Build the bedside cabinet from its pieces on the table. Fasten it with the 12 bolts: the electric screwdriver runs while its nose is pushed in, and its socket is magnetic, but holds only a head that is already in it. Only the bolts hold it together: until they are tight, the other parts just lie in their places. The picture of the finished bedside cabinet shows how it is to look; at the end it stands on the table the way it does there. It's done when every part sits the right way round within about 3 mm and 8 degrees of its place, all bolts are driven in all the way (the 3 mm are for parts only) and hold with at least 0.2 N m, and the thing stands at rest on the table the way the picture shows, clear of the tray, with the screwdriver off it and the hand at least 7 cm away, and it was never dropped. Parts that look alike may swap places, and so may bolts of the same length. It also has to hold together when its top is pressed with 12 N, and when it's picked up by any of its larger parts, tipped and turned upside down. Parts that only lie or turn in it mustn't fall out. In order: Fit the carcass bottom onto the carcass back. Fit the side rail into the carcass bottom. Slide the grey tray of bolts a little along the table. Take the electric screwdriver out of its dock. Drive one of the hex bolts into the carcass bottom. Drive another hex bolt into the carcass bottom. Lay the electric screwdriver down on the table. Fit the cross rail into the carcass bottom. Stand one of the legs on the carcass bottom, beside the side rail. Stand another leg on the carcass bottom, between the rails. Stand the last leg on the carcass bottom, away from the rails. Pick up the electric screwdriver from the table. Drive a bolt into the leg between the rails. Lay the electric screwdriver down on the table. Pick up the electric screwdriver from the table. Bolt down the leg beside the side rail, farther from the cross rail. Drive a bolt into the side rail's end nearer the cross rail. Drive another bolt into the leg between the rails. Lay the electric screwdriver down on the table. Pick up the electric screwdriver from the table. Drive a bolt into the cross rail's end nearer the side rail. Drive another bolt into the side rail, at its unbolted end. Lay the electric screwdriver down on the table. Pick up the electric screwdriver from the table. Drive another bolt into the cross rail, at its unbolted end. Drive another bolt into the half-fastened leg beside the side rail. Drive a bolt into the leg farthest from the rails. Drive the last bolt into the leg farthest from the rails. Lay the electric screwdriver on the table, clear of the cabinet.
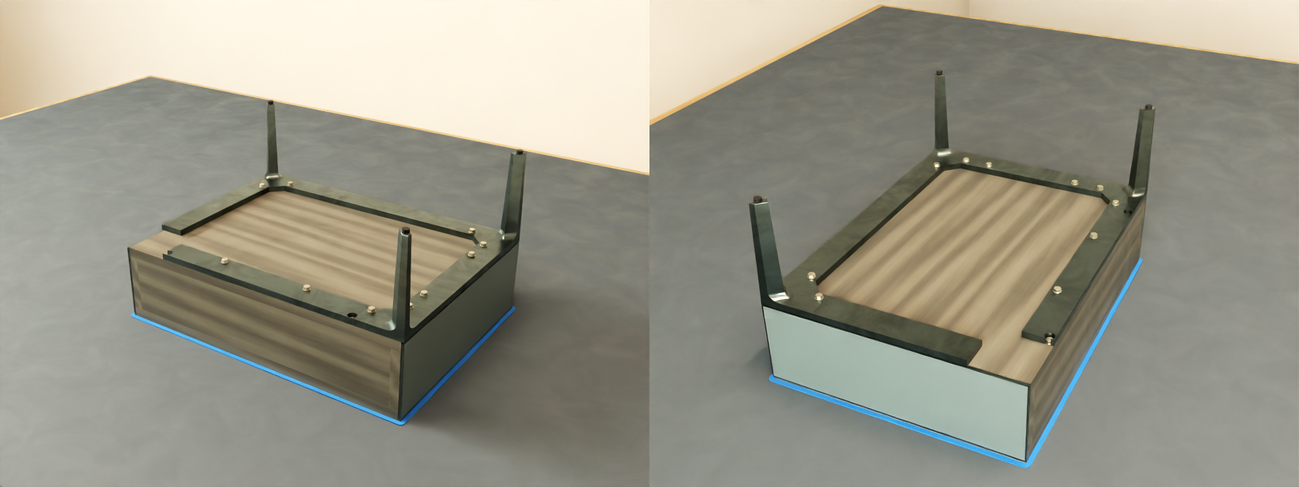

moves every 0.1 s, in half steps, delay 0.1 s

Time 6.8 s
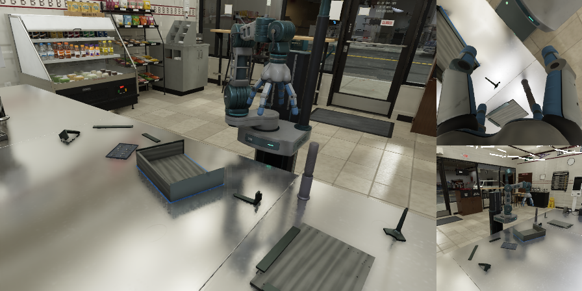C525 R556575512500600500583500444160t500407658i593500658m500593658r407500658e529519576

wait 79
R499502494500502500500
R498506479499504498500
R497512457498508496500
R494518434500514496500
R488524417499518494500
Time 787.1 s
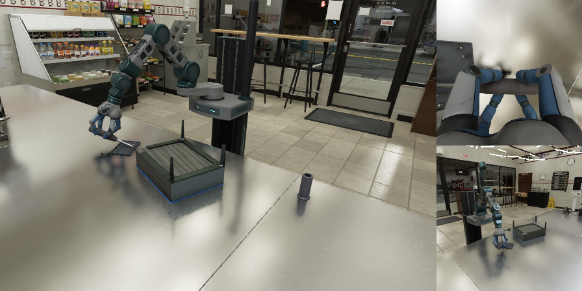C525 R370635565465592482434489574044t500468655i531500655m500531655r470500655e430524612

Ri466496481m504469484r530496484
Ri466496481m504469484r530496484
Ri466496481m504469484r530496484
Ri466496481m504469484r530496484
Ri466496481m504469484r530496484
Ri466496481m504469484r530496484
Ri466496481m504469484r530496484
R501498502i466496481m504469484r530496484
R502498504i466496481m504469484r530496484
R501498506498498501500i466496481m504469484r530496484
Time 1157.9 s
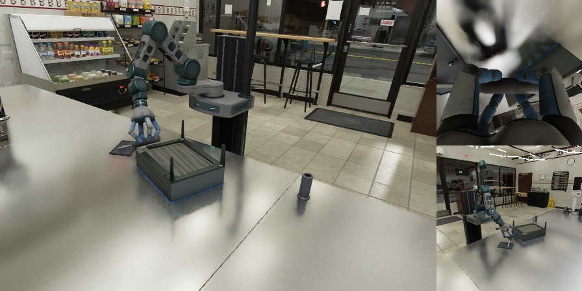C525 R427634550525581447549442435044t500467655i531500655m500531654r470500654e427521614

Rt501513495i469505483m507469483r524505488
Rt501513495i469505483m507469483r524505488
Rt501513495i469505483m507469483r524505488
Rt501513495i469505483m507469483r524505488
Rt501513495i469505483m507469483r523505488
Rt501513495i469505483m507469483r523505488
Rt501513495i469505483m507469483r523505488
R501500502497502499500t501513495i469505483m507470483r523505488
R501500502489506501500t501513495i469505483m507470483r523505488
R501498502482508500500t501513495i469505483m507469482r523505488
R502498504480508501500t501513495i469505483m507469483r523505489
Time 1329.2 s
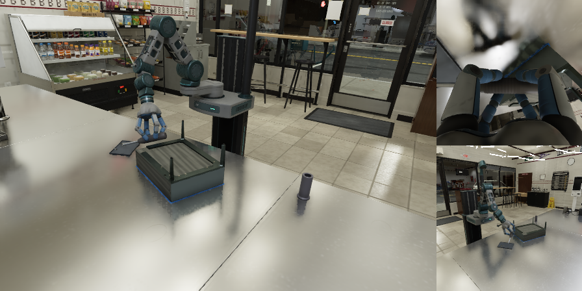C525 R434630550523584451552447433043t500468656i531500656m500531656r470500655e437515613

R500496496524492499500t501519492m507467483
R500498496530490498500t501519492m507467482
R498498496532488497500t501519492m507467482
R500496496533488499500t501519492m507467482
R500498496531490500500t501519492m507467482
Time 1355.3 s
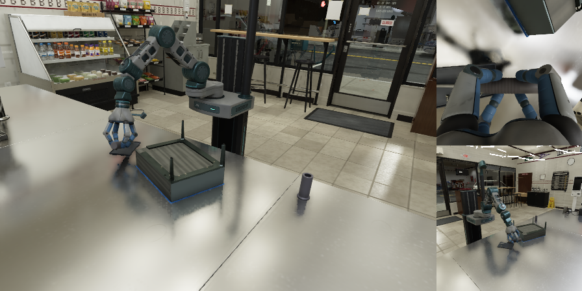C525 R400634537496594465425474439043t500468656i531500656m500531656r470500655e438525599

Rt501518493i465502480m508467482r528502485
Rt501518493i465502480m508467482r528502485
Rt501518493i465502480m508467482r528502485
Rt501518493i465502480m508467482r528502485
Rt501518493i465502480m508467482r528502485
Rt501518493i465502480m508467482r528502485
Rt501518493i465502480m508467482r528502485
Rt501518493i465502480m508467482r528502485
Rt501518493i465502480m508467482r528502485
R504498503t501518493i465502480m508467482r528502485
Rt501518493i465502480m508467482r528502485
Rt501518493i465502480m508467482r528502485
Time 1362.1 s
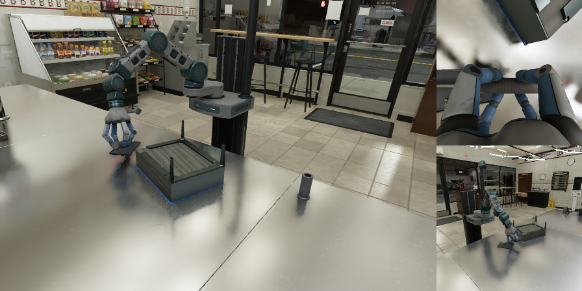C525 R401634537516592464426487434043t500468656i531500656m500531656r470500655e428531602

R500484487t501518492i465502480m509467481r528502485
R500482482502500499500t501518493i465502480m509467482r528502485
R499482480504500500500t501518493i465502480m509467482r528502485
R499486480t501518493i465502480m509467482r528502485
R500490482503500501500t501518492i465502480m509467481r528502485
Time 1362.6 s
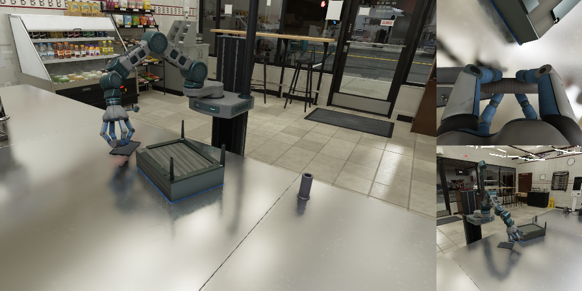C525 R400631534516592466426488433043t500468656i531500656m500531656r470500655e429532600

R499492485503500501500t501518492i465502480m509467481r528502485
R500494491t501518492i465502480m509467481r528502485
R500496496502500499500t501518493i465502480m509467482r528502485
Rt501518493i465502480m509467482r528502485
Rt501518493i465502480m509467482r528502485
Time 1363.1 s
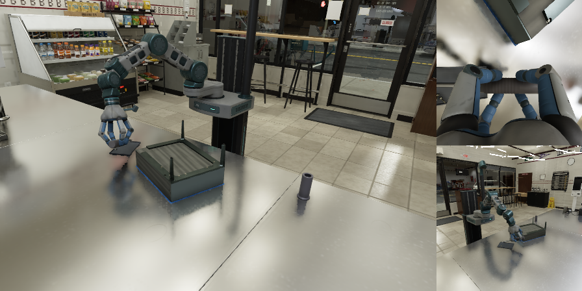C525 R400629530516593468427490433043t500468656i531500656m500531656r470500655e429534598

Rt501518492i465502480m509467481r528502485
Rt501518492i465502480m509467481r528502485
Rt501518492i465502480m509467481r528502485
Rt501518493i465502480m509467482r528502485
Rt501518493i465502480m509467482r528502485
Rt501518493i465502480m509467482r528502485
Rt501518492i465502480m509467481r528502485
Rt501518492i465502480m509467481r528502485
Rt501518492i465502480m509467481r528502485
Rt501518493i465502480m509467482r528502485
Rt501518493i465502480m509467482r528502485
Rt501518493i465502480m509467482r528502485
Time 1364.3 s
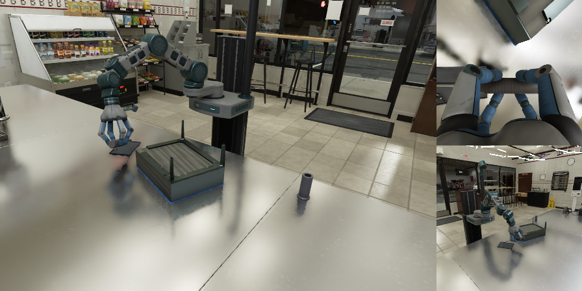C525 R400629530516593468426490433043t500468656i531500656m500531656r470500655e429534598

Rt501518492i465502480m509467481r528502485
Rt501518492i465502480m509467481r528502485
Rt501518492i465502480m509467481r528502485
Rt501518493i465502480m509467482r528502485
Rt501518493i465502481m509467482r528502485
Rt501518493i465502481m509467482r528502485
Rt501518492i465502480m509467481r528502485
Rt501518492i465502480m509467481r528502485
Rt501518492i465502480m509467481r528502485
Rt501518493i465502480m509467482r528502485
Rt501518493i465502480m509467482r528502485
R504494498t501518493i465502480m509467482r528502485
R507486496496500500500t501518492i465502480m509467481r528502485
R514472493491500500500t501518492i465502480m509467481r528502485
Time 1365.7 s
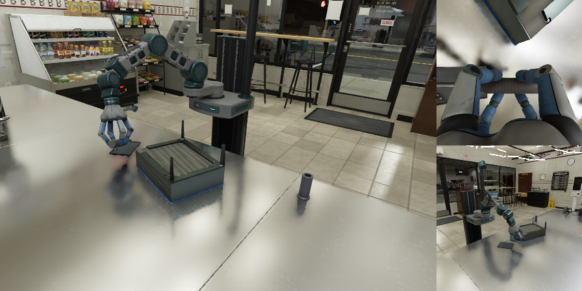C525 R400629530516593467426490433043t500468656i531500656m500531656r470500655e430533598

R518458491486502503500t501518492i465502480m509467481r528502485
R524444486479502504500t501518493i465502480m509467482r528502485
R530432483475504504500t501518493i465502480m509467482r528502485
R539424479470504503500t501518493i465502481m509467482r528502485
R546420475466504503500t501518492i465502480m509467481r528502485
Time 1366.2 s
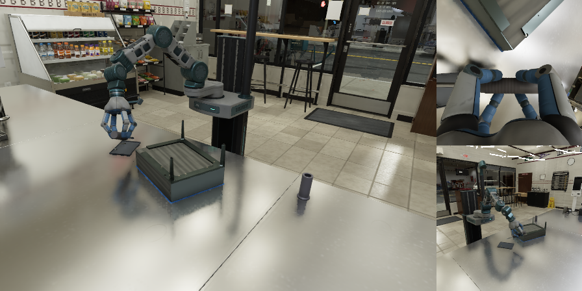C525 R406615525513586451425475438043t500468656i531500656m500531656r470500655e438521604

R549420473463504503500t501518492i465502480m509467481r528502485
R548422472462504503500t501518493i465502480m509467482r528502485
R548428472461504506500t501518493i465502480m509467482r528502485
R550434471458504505500t501518493i465502481m509467482r528502485
R553442467454506507500t501518492i465502480m509467481r528502485
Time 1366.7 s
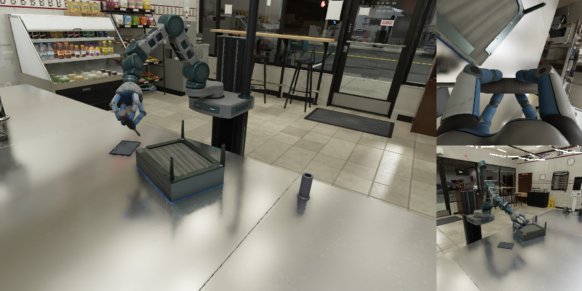C525 R418596517507567426425454452043t500468656i531500656m500531656r470500655e448512610

R556450463453508508500t501518492i465502480m509467481r528502485
R559460462450506507500t501518493i465502480m509467482r528502485
R556470461450508507500t501518493i465502480m509467482r528502485
R553486463453508508500t501518493i465502480m509467482r528502485
R553498467457508508500t501518492i465502480m509467481r528502485
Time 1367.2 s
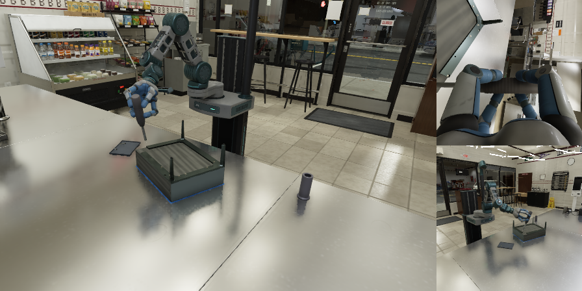C525 R434583506497524403428432485043t500468656i531500656m500531656r470500655e451515603

R539508474467508505500t501518492i465502480m509467481r528502485
R524514481475506504500t501518493i465502480m509467482r528502485
R515512490483502502500t501518493i465502480m509467482r528502485
R507510496t501518493i465502481m509467482r528502485
R502502499496500500500t501518493i465502481m509467482r528502485
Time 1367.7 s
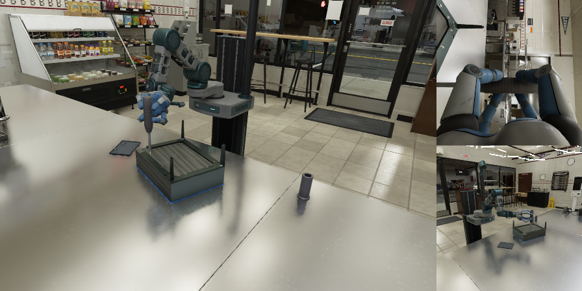C525 R442585500491501400431428505043t500468656i531500656m500531656r470500655e443530590

Rt501518493i465502480m509467482r528502485
R500500500t501518493i465502480m509467482r528502485
Rt501518492i465502480m509467481r528502485
Rt501518493i465502481m509467482r528502485
Rt501518493i465502481m509467482r528502485
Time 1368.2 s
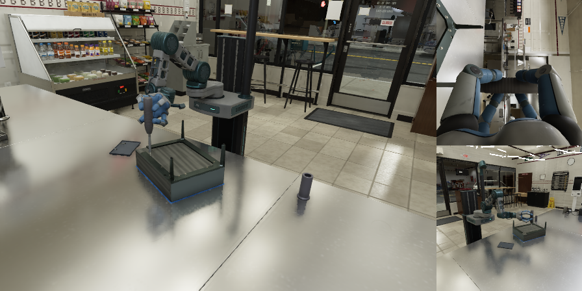C525 R442585500491499400431428507043t500468656i531500656m500531656r470500655e443531589

Rt501518493i465502480m509467482r528502485
Rt501518493i465502480m509467482r528502485
Rt501518492i465502480m509467481r528502485
Rt501518493i465502481m509467482r528502485
Rt501518493i465502481m509467482r528502485
Rt501518493i465502480m509467482r528502485
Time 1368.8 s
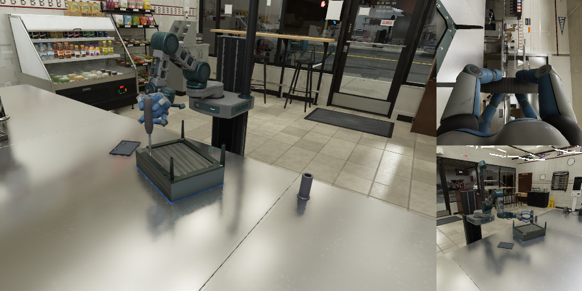C525 R442585500491499400431428506043t500468656i531500656m500531656r470500655e443531589

Rt501518492i465502480m509467481r528502485
R502500499t501518493i465502481m509467482r528502485
R503504496t501518493i465502481m509467482r528502485
R501506497t501518493i465502481m509467482r528502485
R500506500t501518493i465502480m509467482r528502485
R500506500t501518492i465502480m509467481r528502485
R502508499t501518493i465502481m509467482r528502485
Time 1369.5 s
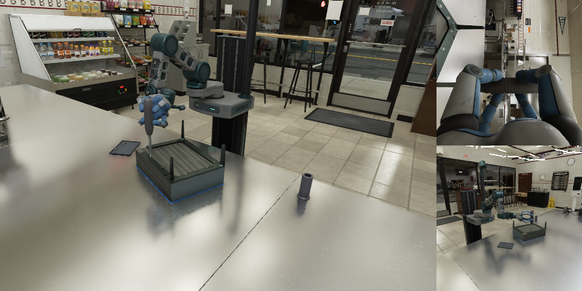C525 R443587500491499400431428506043t500468656i531500656m500531656r470500655e442533588

R502508499t501518493i465502481m509467482r528502485
R500498500t501518493i465502480m509467482r528502485
Rt501518493i465502480m509467482r528502485
Rt501518493i465502481m509467482r528502485
Rt501518493i465502481m509467482r528502485
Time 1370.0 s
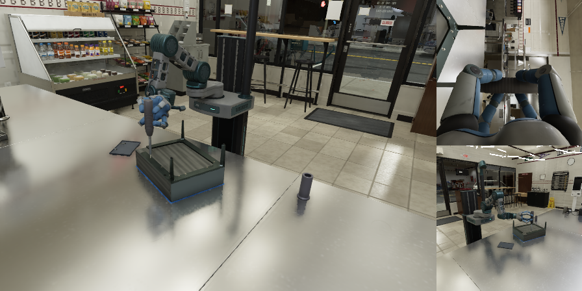C525 R443587499491499400431428506043t500468656i531500656m500531656r470500655e442533587

Rt501518493i465502481m509467482r528502485
Rt501518492i465502480m509467481r528502485
Rt501518492i465502480m509467481r528502485
R499500503t501518493i465502481m509467482r528502485
R500500504t501518493i465502480m509467482r528502485
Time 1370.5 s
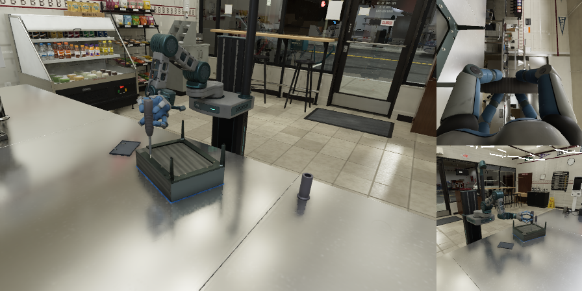C525 R443587499491499400431428506043t500468656i531500656m500531656r470500655e442533587

R500502504t501518493i465502480m509467482r528502485
R500504504t501518493i465502481m509467482r528502485
R499506503t501518493i465502481m509467482r528502485
Rt501518493i465502481m509467482r528502485
R498504501t501518492i465502480m509467482r528502485
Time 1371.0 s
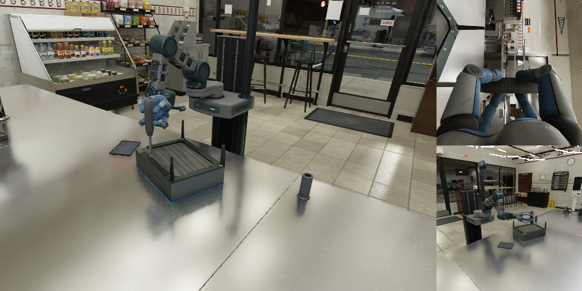C525 R443588500491499400431428507043t500468656i531500656m500531656r470500655e441535587

Rt501518492i465502480m509467482r527502485
Rt501518492i465502480m509467482r527502485
R498504501t501518493i465502481m509467482r527502485
Rt501518493i465502481m509467482r528502485
R500504500t501518492i465502480m509467481r527502485
R502504499t501518492i465502480m509467482r527502485
R504504500t501518492i465502480m509467482r527502485
R504506503t501518492i465502480m509467481r528502485
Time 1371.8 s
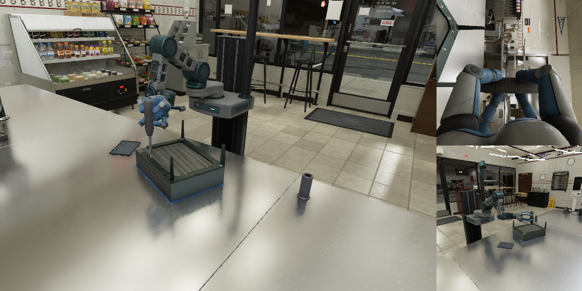C525 R443588500491499400431428507043t500468656i531500656m500531656r470500655e441535587

R502504504t501517493i465502480m509467482r528502485
R498504505t501517493i465502480m509467482r528502485
Rt501518493i465502481m509467482r528502485
R497506504t501518492i465502480m509467481r528502485
R496506500t501518492i465502480m509467482r527502485
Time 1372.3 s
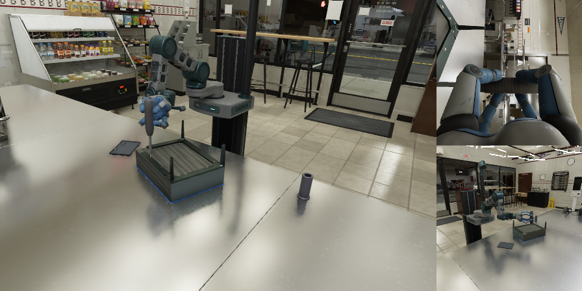C525 R443588500491498400431428507043t500468656i531500656m500531656r470500655e441535587

R496506497t501518492i465502480m509467482r527502485
R498504496t501518493i465502481m509467482r527502486
R502506499t501518493i465502481m509467482r527502486
Rt501518493i465502481m509467482r527502486
R501504502t501518492i465502480m509467481r527502485
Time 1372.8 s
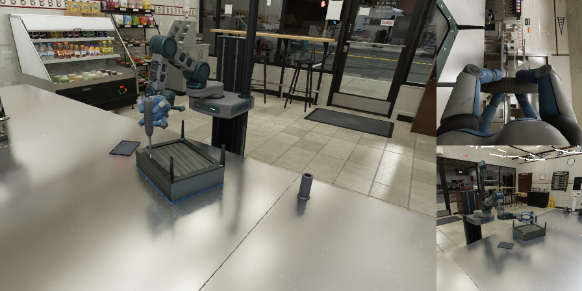C525 R442588500491499400430429507043t500468656i531500656m500531656r470500655e441535587

R501502502t501518492i465502480m509467482r527502485
Rt501518492i465502480m509467482r527502485
R501498502t501518493i465502481m509467482r527502486
Rt501518493i465502481m509467482r527502486
Rt501518493i465502481m509467482r527502486
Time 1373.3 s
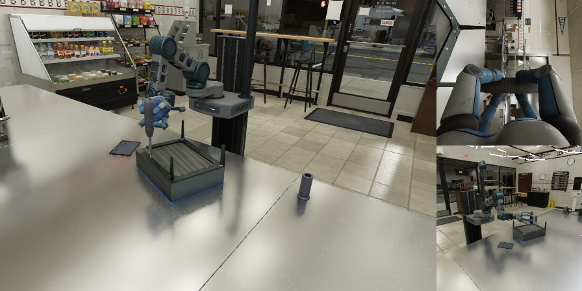C525 R443589500491499400431428507043t500468656i531500656m500531656r470500655e441535587

R500496500t501518492i465502480m509467482r527502485
R500492500t501518492i465502480m509467482r527502485
R501486502t501518492i465502480m509467482r527502485
R499484503t501518493i465502481m509467482r527502486
R498486501t501518493i465502481m509467482r527502486e503476514
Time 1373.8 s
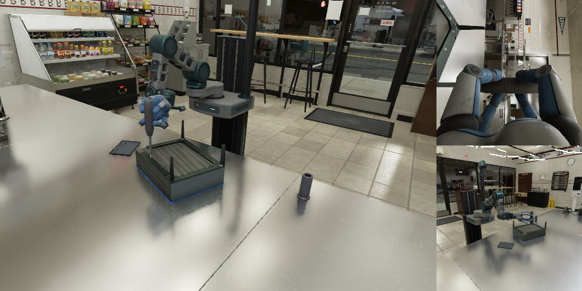C525 R443587500491499400431428507043t500468656i531500656m500531656r470500655e442534588

R498488501t501518493i465502481m509467482r527502486
Rt501518493i465502481m509467482r527502486
Rt501518492i465502480m509467482r527502485
Rt501518492i465502480m509467482r527502485
Rt501518493i465502481m509467482r527502486
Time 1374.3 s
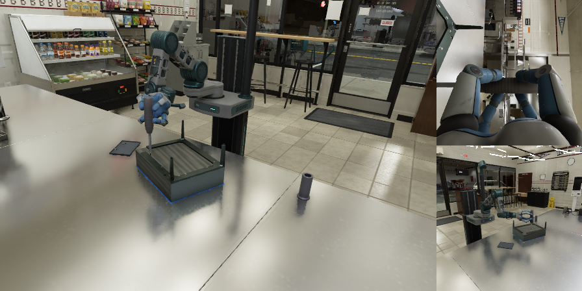C525 R443585500491499400431428506043t500468656i531500656m500531656r470500655e442530590

Rt501518493i465502481m509467482r527502486
Rt501518493i465502481m509467482r527502486
Rt501518493i465502481m509467482r527502486
R500498500t501518493i465502481m509467482r527502486
Rt501518493i465502481m509467482r527502486
Rt501518493i465502481m509467482r527502486
Rt501518493i465502481m509467482r527502486
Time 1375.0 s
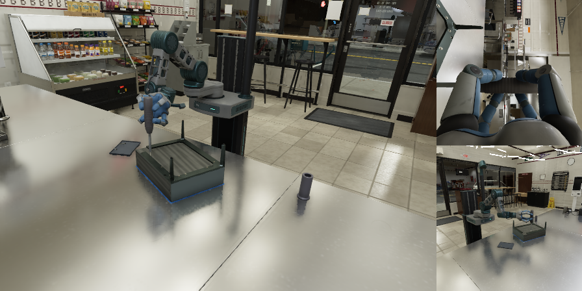C525 R442585500491499400431428506043t500468656i531500656m500531656r470500655e442530590

Rt501518493i465502481m509467482r527502486
R503500501t501518493i465502481m509467482r527502486
R504502500t501518492i465502480m509467482r527502486
R504506498t501518492i465502480m509467482r527502486
R502506499t501518493i465502481m509467482r527502486
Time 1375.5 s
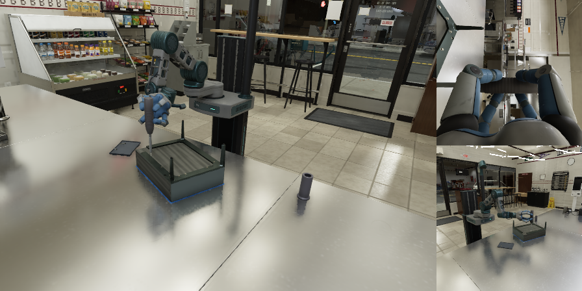C525 R443586500491499400431428506043t500468656i531500656m500531656r470500655e442530589

R498506501t501518493i465502481m509467482r527502486
R499506503t501518493i465502481m509467482r527502486e497504504
R500506500t501518492i465502480m509467482r527502486
R500506500t501518492i465502480m509467482r527502486
R502508499t501518493i465502481m509467482r527502486
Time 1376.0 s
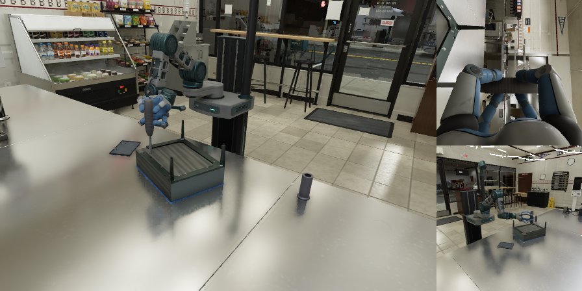C525 R443587500491499400431428507043t500468656i531500656m500531656r470500655e442532589

R500498500t501518493i465502481m509467482r527502486
Rt501518493i465502481m509467482r527502486
Rt501518492i465502480m509467482r527502486
Rt501518492i465502480m509467482r527502486
Rt501518492i465502480m509467482r527502486
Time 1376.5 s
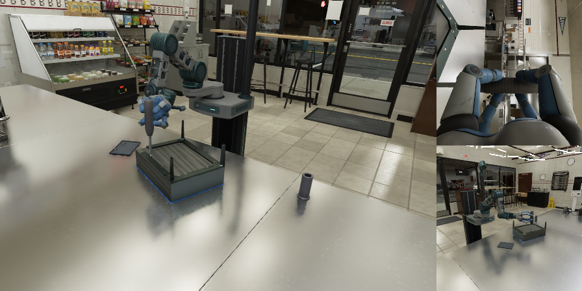C525 R443587500491499400431428507043t500468656i531500656m500531656r470500655e442532589

Rt501518493i465502481m509467482r527502486
Rt501518493i465502481m509467482r527502486
R501502502t501518492i465502480m509467482r527502486
R501504502t501518492i465502480m509467482r527502486
R500506500t501518492i465502480m509467482r527502486
R497506499t501518493i465502481m509467482r527502486
R499504498t501518493i465502481m509467482r527502486
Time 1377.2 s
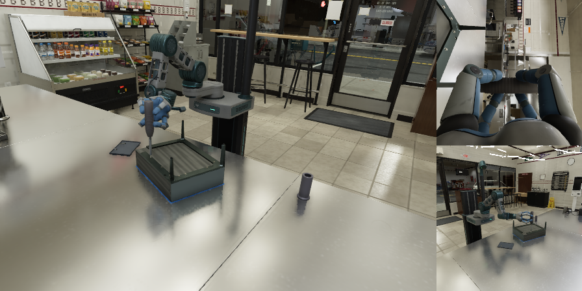C525 R443589500491499400431428507043t500468656i531500656m500531656r470500655e442533588

R502504499t501518492i465502480m509467482r527502486
R503506501t501518492i465502480m509467482r527502486
R504506503t501518492i465502480m509467482r527502486
R502506504t501518493i465502481m509467482r527502486
R503506505t501518493i465502480m509467482r527502486
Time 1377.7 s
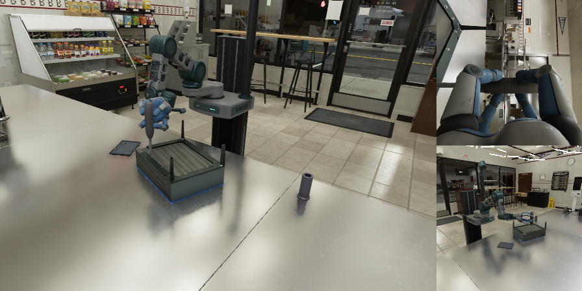C525 R443590500491499400431428507043t500468656i531500656m500531656r470500655e441535588

R500506504t501518493i465502480m509467482r527502486
R497506504t501518492i465502480m509467482r527502486
R496506500t501518492i465502480m509467482r527502486
R495504498t501518492i465502480m509467482r527502486
R496506497t501518492i465502480m509467482r527502486
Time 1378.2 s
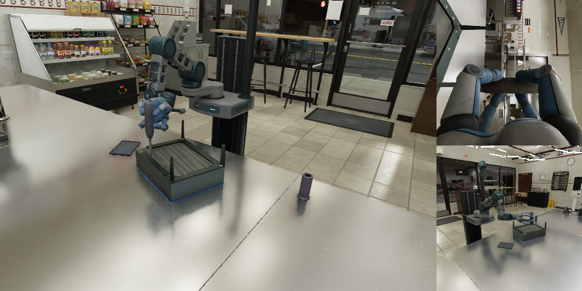C525 R443590500491499400431428507043t500468656i531500656m500531656r470500655e440536588

R498506496t501518492i465502480m509467482r527502486
R501506497t501518492i465502480m509467482r527502486
R504504498t501518493i465502480m509467482r527502486
Rt501517493i465502480m509467482r527502486
R501506502t501517493i465502480m509467482r527502486
